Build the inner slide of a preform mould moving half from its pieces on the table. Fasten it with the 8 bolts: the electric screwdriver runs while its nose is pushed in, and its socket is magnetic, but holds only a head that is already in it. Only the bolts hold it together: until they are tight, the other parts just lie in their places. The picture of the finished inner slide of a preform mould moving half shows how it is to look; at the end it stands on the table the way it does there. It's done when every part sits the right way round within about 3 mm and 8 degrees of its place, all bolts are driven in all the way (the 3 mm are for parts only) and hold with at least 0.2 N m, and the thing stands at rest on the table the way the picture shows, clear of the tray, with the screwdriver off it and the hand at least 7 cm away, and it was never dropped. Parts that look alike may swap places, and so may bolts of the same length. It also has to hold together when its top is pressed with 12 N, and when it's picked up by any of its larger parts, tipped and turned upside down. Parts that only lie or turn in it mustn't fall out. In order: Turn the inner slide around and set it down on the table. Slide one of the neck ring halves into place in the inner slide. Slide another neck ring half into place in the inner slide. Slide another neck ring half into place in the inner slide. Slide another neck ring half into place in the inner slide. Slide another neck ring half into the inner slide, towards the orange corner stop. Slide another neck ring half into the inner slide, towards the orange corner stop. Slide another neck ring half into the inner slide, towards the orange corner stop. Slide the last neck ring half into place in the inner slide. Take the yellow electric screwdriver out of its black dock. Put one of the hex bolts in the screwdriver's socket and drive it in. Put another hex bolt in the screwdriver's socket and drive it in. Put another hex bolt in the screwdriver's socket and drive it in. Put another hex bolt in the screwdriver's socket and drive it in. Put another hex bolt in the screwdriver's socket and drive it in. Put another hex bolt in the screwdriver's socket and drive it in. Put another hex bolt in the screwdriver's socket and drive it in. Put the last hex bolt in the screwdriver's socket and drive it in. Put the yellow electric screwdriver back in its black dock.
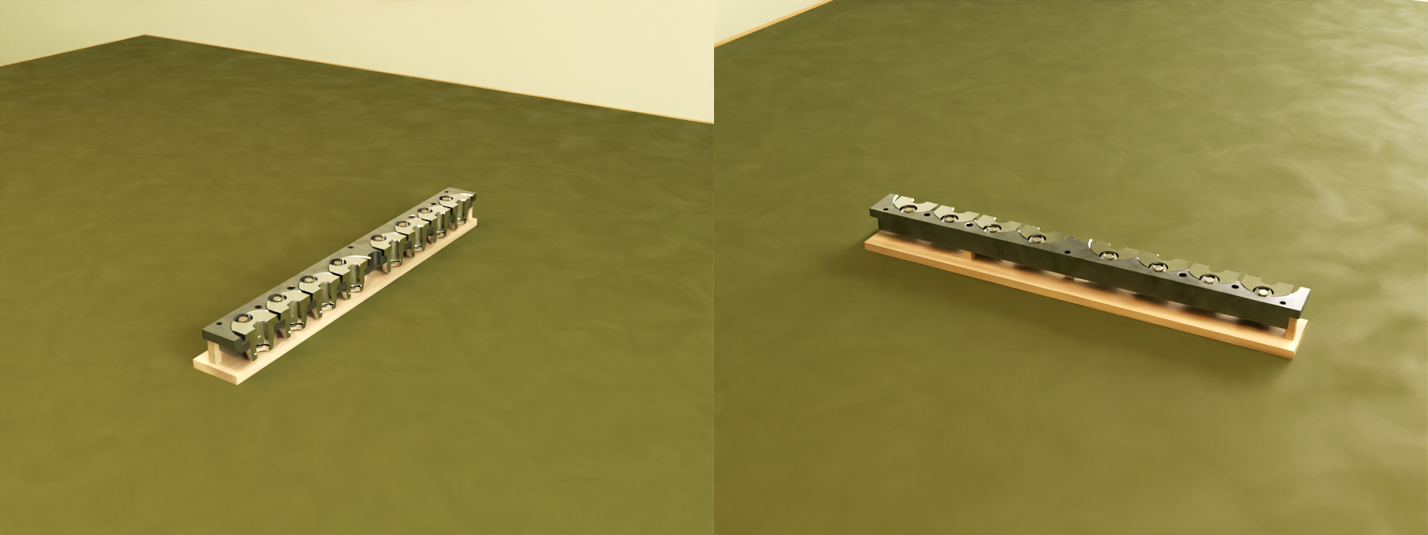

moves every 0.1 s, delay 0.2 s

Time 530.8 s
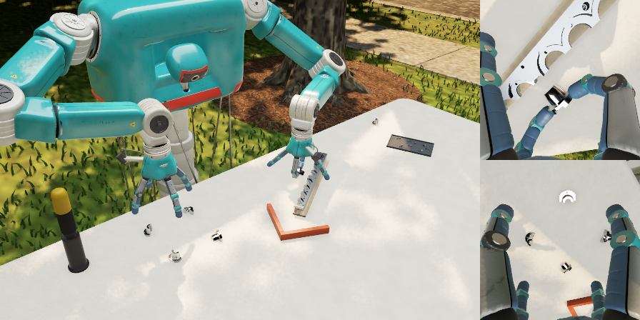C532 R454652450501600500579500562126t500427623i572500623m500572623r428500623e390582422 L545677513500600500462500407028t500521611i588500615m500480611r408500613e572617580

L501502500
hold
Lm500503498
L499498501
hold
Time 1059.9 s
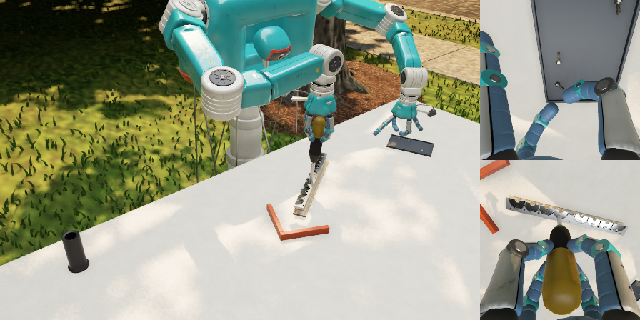C532 R554637502502600501581498559026t500481623i521500622m500520623r481500623e490591467 L644677580499600505525505403012t500513611i590500614m500487611r404500608e639593644

R499503501t499524486i469499480m496465476r534499477
Rt499524486i469499480m496465476r534499477
Rt499524486i469499480m496465476
Rt499524486i469499480m496465476
Rt499524486i469499480m496465476
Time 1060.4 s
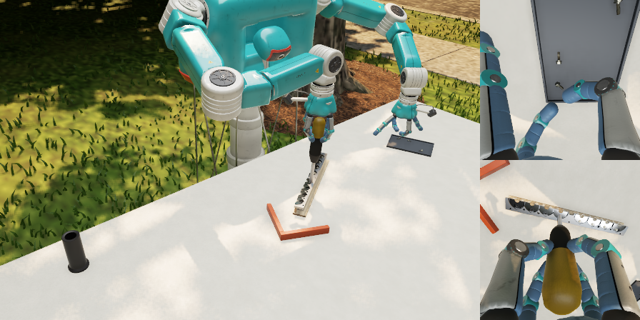C532 R554637503502600501581498559026t500481623i521500622m500520623r481500623e490591467 L644677581499600505525505403012t500513611i590500614m500487611r404500608e639593644

R499503500t499524486i469499480m496465476r534499477
Rt499524486i469499480m496465476r534499477
Rt499524486i469499480m496465476r534499477
Rt499524486i469499480m496465476r534499477
Rt499524486i469499480m496465476r533499478
